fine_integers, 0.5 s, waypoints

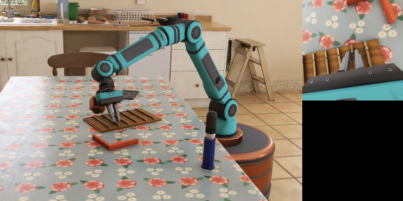R 960 105 794, 7 54 -84, 99 -14 0, 14. Base. Camera 1953 1412 1395, -65 -70 -30, -74 67 3
95997,10516,79384,-20385,-17698,-5994,1433,0,0,0

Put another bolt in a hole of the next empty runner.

96039,10542,79384,-20384,-17698,-5993,1293,-8,-12,-2
